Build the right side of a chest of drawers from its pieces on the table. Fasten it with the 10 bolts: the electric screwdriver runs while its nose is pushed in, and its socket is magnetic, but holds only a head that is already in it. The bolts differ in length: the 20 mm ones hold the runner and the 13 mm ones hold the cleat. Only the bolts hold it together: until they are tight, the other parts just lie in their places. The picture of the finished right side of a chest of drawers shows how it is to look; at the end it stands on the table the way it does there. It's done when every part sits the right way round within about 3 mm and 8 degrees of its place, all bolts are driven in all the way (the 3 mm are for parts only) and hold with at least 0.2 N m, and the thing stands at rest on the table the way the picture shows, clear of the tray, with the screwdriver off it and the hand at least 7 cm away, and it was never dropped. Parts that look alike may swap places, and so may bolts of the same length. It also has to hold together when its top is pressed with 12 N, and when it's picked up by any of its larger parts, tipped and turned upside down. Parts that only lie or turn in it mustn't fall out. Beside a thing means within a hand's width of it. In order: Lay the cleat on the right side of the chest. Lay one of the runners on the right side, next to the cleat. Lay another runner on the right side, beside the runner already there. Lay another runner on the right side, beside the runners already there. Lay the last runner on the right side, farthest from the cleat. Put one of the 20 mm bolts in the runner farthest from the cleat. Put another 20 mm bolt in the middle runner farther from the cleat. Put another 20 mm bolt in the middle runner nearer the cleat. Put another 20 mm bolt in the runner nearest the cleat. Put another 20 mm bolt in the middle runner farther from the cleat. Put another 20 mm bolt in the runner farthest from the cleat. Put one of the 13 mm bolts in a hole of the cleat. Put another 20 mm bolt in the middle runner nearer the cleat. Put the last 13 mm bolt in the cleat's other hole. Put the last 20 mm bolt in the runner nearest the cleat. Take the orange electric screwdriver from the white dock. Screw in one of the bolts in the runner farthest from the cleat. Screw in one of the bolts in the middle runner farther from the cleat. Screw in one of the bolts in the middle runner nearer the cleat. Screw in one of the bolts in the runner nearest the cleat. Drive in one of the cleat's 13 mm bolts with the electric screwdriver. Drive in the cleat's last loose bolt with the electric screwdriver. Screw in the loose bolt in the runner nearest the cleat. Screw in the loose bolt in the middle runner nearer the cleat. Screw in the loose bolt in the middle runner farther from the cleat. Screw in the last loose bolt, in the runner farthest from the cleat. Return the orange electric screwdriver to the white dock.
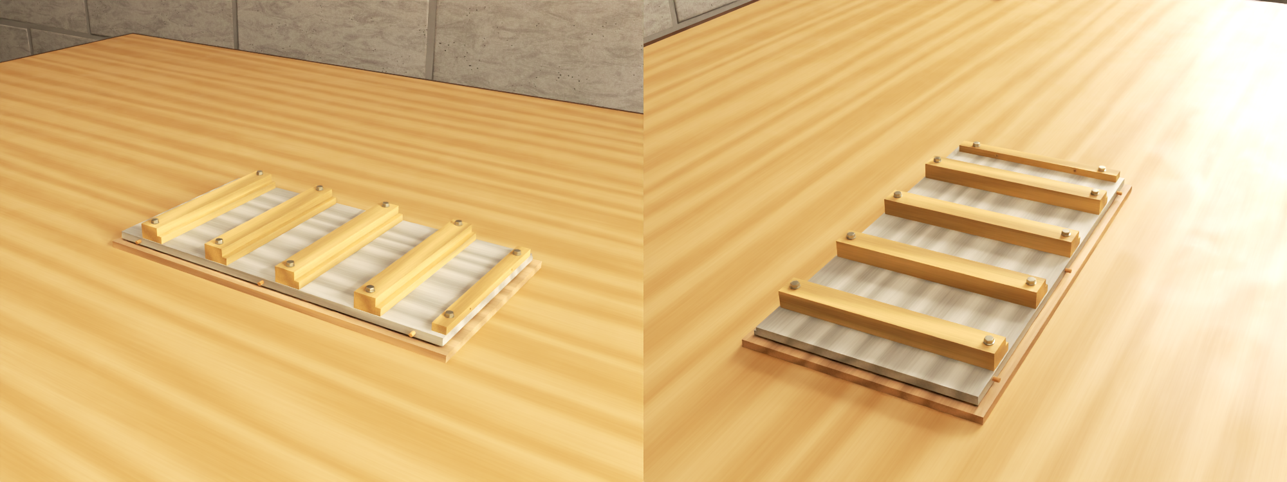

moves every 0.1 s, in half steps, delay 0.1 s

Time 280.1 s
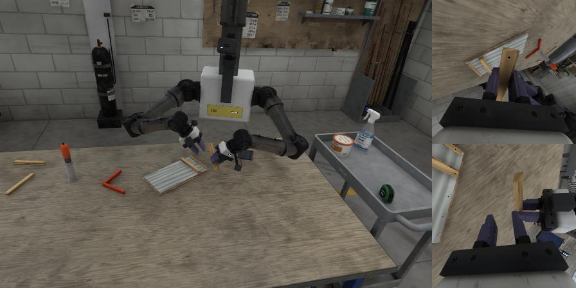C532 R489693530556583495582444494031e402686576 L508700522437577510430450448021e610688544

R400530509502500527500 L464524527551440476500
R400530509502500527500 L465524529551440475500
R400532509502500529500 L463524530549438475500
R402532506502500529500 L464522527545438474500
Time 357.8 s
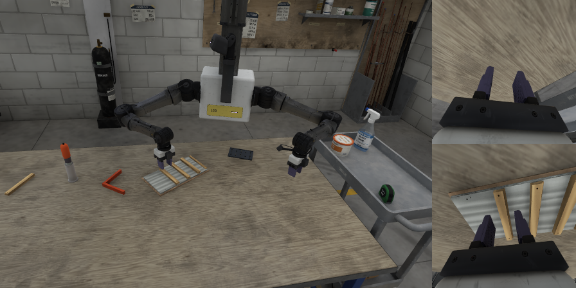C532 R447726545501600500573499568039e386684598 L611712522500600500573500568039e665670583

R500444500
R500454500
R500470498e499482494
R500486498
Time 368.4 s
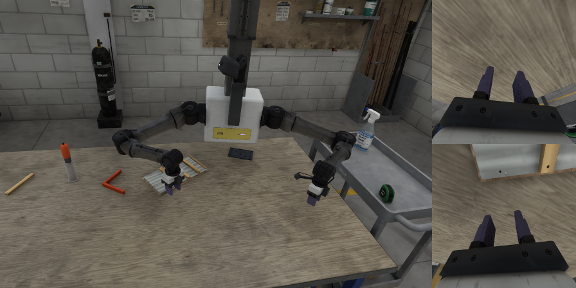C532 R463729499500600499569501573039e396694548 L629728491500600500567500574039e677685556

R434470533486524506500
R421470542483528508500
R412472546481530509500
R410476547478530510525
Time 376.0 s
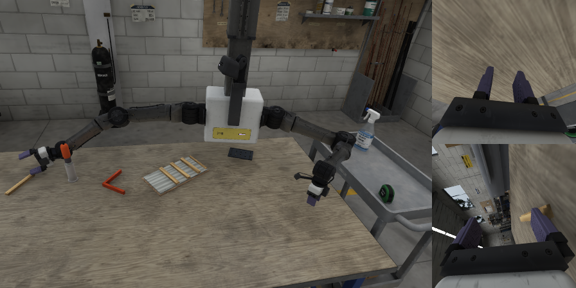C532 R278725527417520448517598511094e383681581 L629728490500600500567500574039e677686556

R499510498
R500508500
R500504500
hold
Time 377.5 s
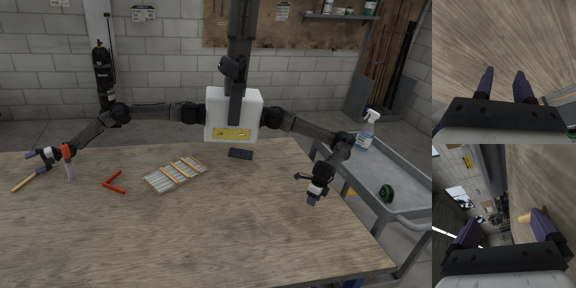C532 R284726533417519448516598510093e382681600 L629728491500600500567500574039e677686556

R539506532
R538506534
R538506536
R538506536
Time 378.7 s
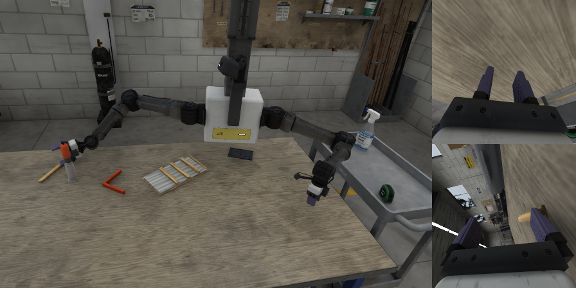C532 R306726553417518448516598510093e390676631 L629728490500600500567500574039e677686556

R540508536
R540508536
R540508536
R540508536
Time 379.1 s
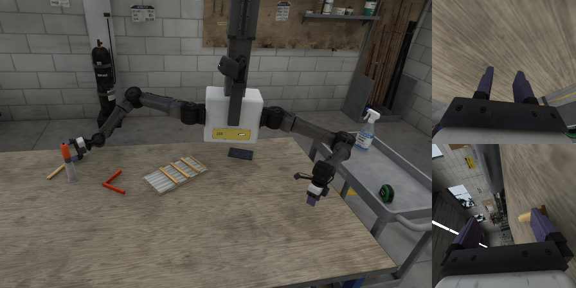C532 R313726559417518447515598510093e394674639 L629728490500600500567500574039e677686556

R541508537
R541508537
R540508536
R534508533
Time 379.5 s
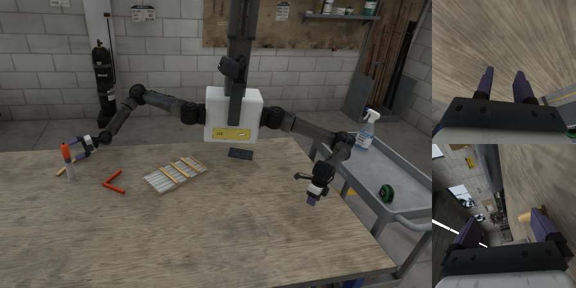C532 R320726566417518447515598510093e398673647 L629728490500600500567500574039e677686556

R528508527
R518508516
R512508508
hold
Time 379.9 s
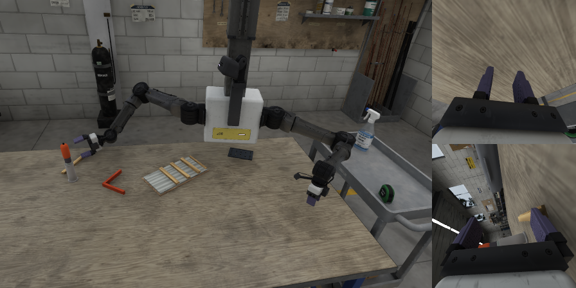C532 R324726570417518447515598510093e401672650 L629728490500600500567500574039e677686556

hold
Re468414439
hold
hold
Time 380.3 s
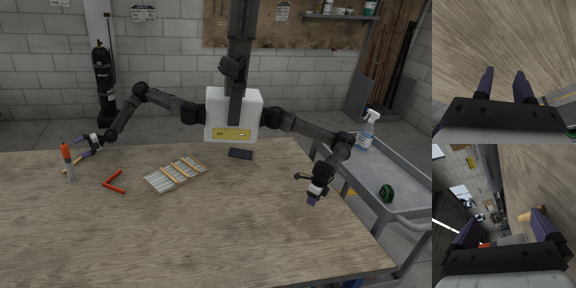C532 R325726571417518448515598510092e397663644 L629728491500600500567500574039e677686556

hold
hold
hold
hold
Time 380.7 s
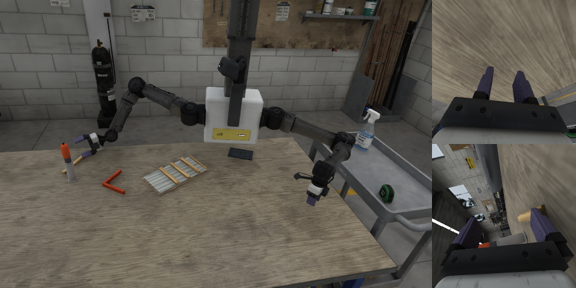C532 R325726571417518448515598510093e397662643 L629728491500600500567500574039e677686556

hold
hold
hold
hold
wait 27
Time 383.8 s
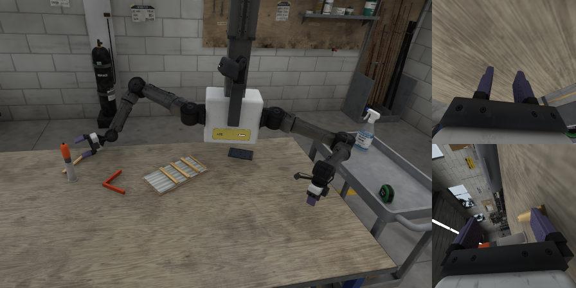C532 R325726571417519448516598510093e397661643 L629728491500600500567500574039e677686556

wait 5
R504504499
R504498499
R504484499
R502468501
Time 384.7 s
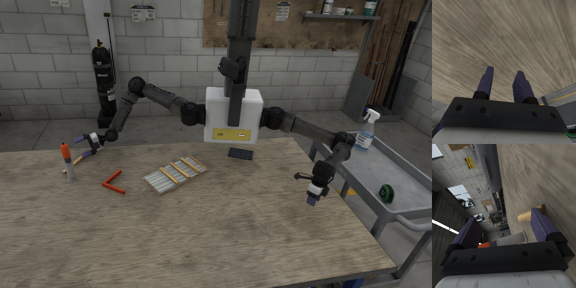C532 R325725571417519448516598511094e397660643 L629728491500600500567500574039e677686556

R500460500
R498458499
R500464500
R502476501
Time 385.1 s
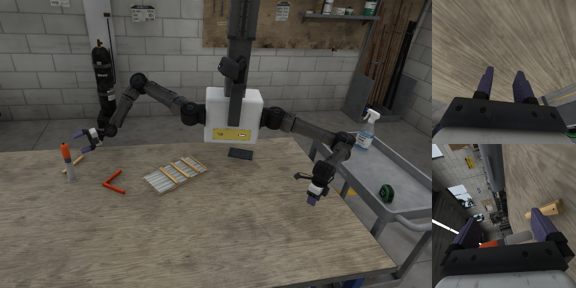C532 R325717571417520448517598511094e399655645 L629728491500600500567500574039e677686556

R502488501
R500496500
hold
hold
hold
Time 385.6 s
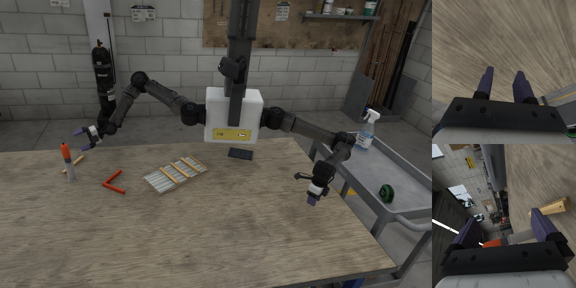C532 R325715571417520448516598511094e400654645 L629728491500600500567500574039e677686556

hold
R500498500
R500490500 L500490500e500486500
R500476500 L500476500e500470500
R500460500e498460499 L500460500e500456500
R500450500e498450499 L500450500e500448500
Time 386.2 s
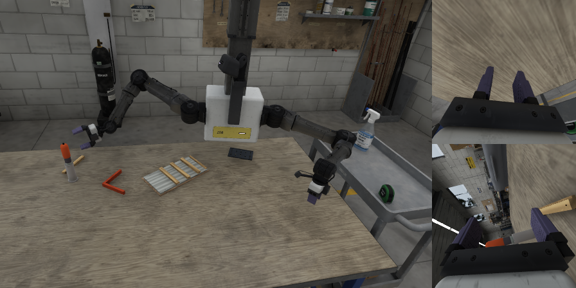C532 R325710571417520448516598511094e400649645 L629723491500600500567500574039e677681556

R500442500e498442499 L500440500e500440500
R500440500e498440499 L500440500e500438500
R500440500e498440501 L500440500e498440501
R500448500e495448503 L500448500e498448501
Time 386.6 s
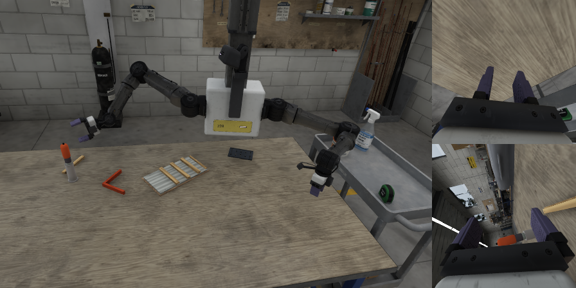C532 R325698571417520448516598511094e400636645 L629710491500600500567500574039e678668556

R500458500e495458503 L500460500e498458501
R500474500 L500476500
hold
hold
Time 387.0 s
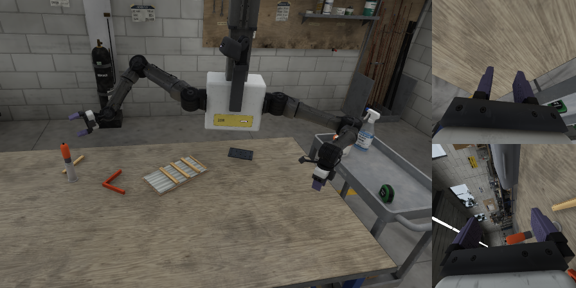C532 R325692570417520447517598511094e400631645 L629705491500600500567500574039e678663556

hold
hold
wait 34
R498502499500502500500
R496506499501510498500
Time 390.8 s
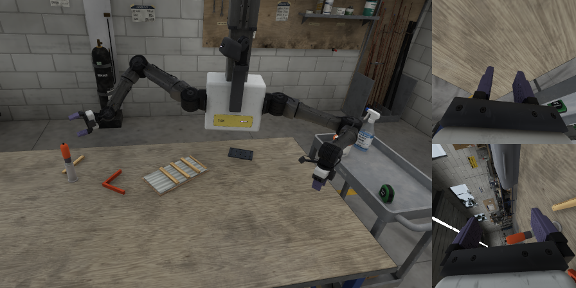C532 R325692571417520448516598511094e400631645 L629705491500600500567500574039e678663556

R496514501504520495460
R494524500507532490460
R492532500509544484460
R489542501510554478500
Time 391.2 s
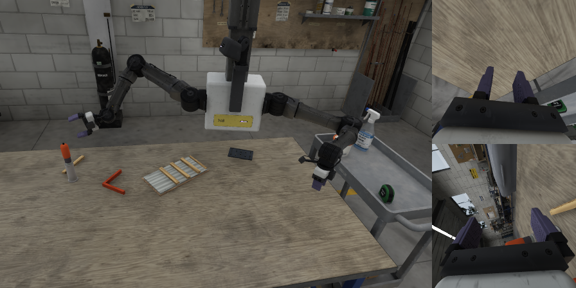C532 R324695571410526464524597510094e396627635 L629705491500600500567500574039e678663556

R491548502513558470460
R496552501513558462465
R498552499511552455500
R501554498507546448500e478522452
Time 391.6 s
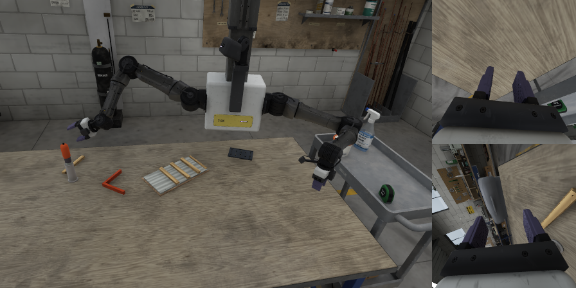C532 R322705571412548504548588504059e389627620 L629705491500600500567500574039e678663556

R501552496503540440500
R504552495495532436500
R504552493488524434500
R505550489480518432500e488544484
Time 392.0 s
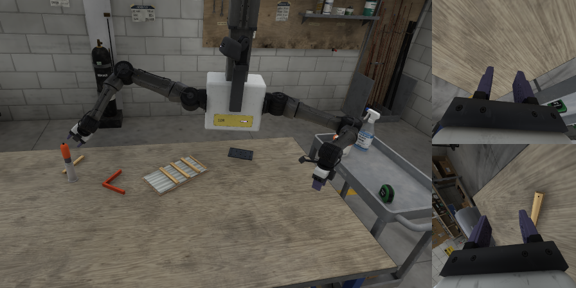C532 R322717570445580523580559487051e386633613 L629705490500600500567500574039e678662556

R506550485475510435500
R506548485471504442500
R506544487470502452500
R505538491476500466500
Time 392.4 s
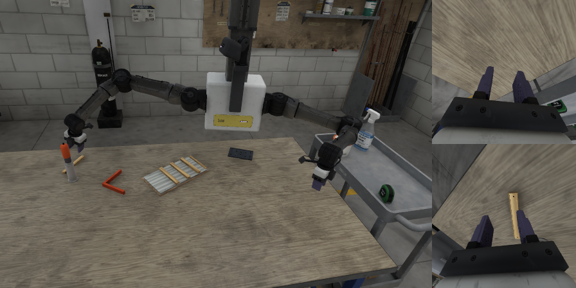C532 R323727568487599509595515474047e384644609 L629705491500600500567500574039e678663556

R502532494485500481500
R501522496
R501512498
R500506500500500500500
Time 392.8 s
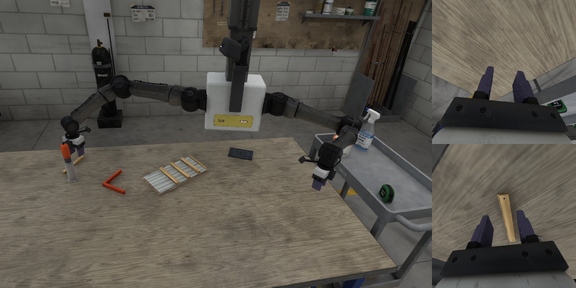C532 R324733566499600500596501473047e383648606 L629705491500600500567500574039e678663556

hold
hold
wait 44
R500502500
R501504496
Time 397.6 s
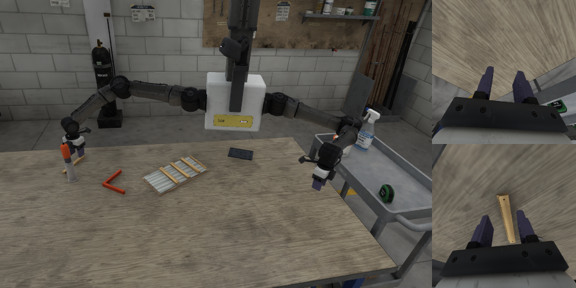C532 R323733567499600500596501473047e383648606 L629705491500600500567500574039e678663556

R499510489
R499518483
R497524480
R497528480
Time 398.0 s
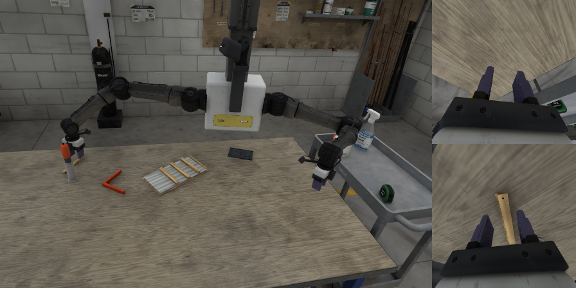C532 R323736564499600500596501473047e382650602 L629705491500600500567500574039e678663556

R498530485
R498526491
R499520498
R500514500
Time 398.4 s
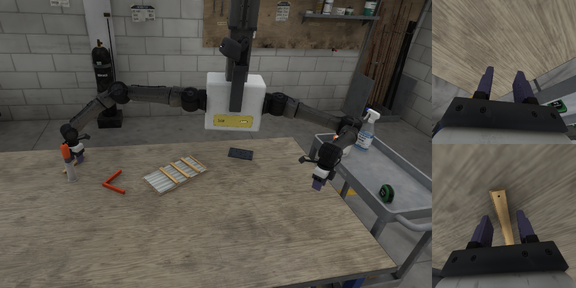C532 R323742561499600500596501473047e382653598 L629705491500600500567500574039e678663556

R500508500
R500504500
hold
hold
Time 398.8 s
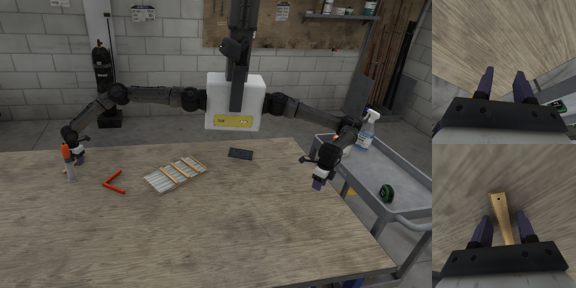C532 R323744561499600500596501473047e382654597 L629705491500600500567500574039e678663556

R500500500500500500460
R500500500500500500460
R500500500500500500460
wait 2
R500500500500500500462
hold
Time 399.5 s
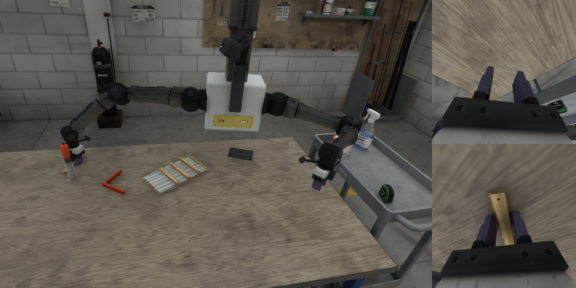C532 R323744561499600500596501473024e382654597 L629705491500600500567500574039e678663556

hold
hold
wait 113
R500494500
R500484500
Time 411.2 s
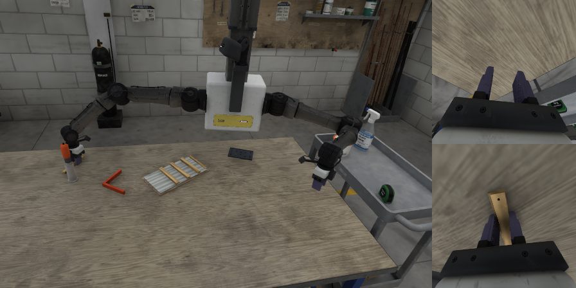C532 R323744561499600500596501473021e382654597 L629705491500600500567500574039e678663556

R502470501500498500500
R506456502500492500500
R515446504500480500500
R529442508500464500500
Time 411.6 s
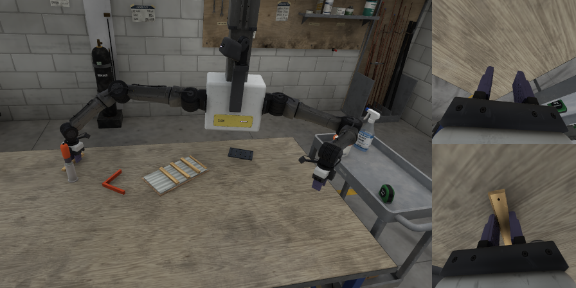C532 R324736562499600500597501477021e382649603 L629705491500600500567500574039e678663556

R544448513501446498500
R556458516501430498500
R562472516501422498500e516474561
R565482514498420499500
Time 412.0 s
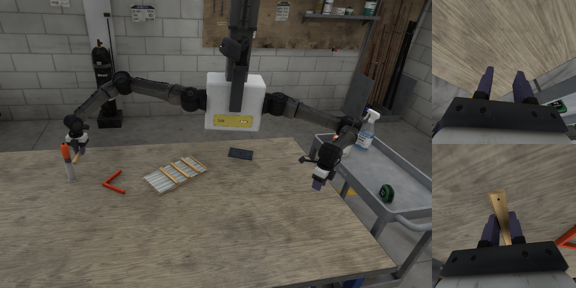C532 R333726564499600500598501520021e385641616 L629705491500600500567500574039e678663556

R566492509498420499500
R568496501501420498500
R573498485501420498500
R581498473500420500500
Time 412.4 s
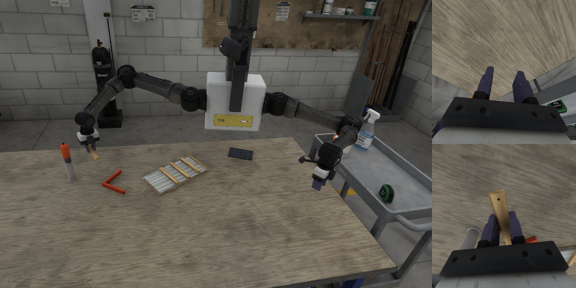C532 R348724565499600500570501571021e388638624 L629705491500600500567500574039e678662556

R585500464500420500500
R588502461500420500500
R588504461501420498500e498506493
R588502461501420498500
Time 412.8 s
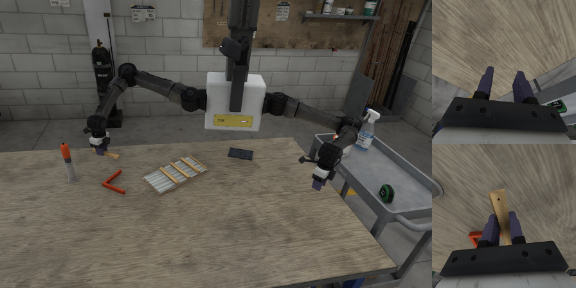C532 R366724557499600500518501598021e388637624 L629705491500600500567500574039e678663556

R588500461501418498500
R588498461500418500500
R586500460500418500500
R586500460500420500500e487518467
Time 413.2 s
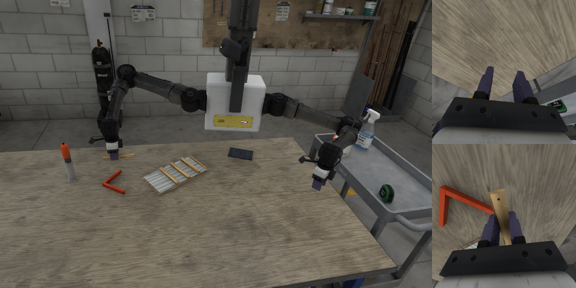C532 R385724549499600500458500591021e387638619 L629705491500600500567500574039e678663556

R586502460501420498500
R587502458501420498500
R585502458500420500500
R585500458500420500500
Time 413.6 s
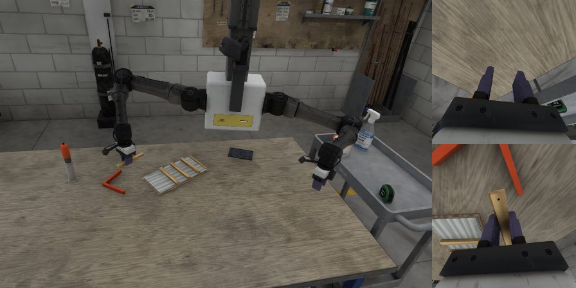C532 R404725540499600500414500551021e384643609 L629705491500600500567500574039e678662556

R586500460501420498500
R588500461501420498500
R588500461500420500500
R586502460500422500500
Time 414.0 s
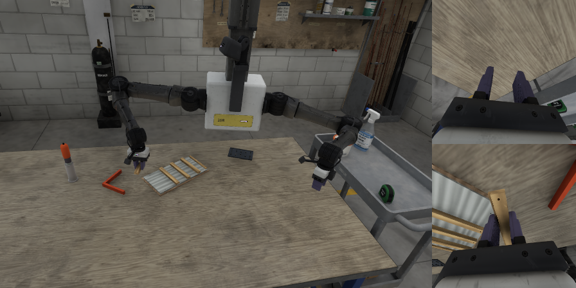C532 R422725531500600500400500494021e382650594 L629705491500600500567500574039e678662556

R582506461500426500500
R579512464501430498500
R564522473501444498500
R545534480500460500500
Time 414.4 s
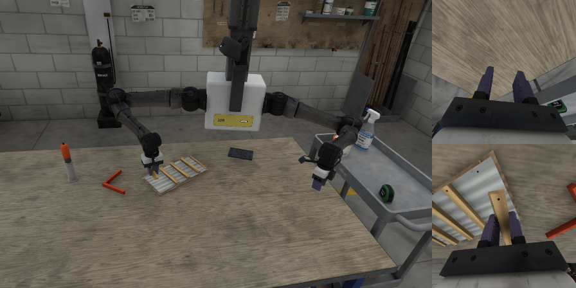C532 R440727524500600500418500443021e383661578 L629705491500600500567500574039e678662556

R526542489500476500500
R512544495
R502536501
R500524500498500499500
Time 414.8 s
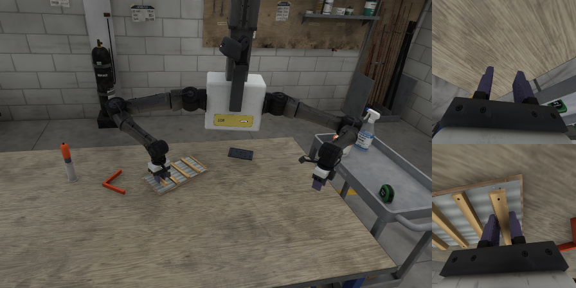C532 R445735522500600500427500432021e385666573 L629705491500600500567500574039e678662556

R498512499
hold
hold
R500498500
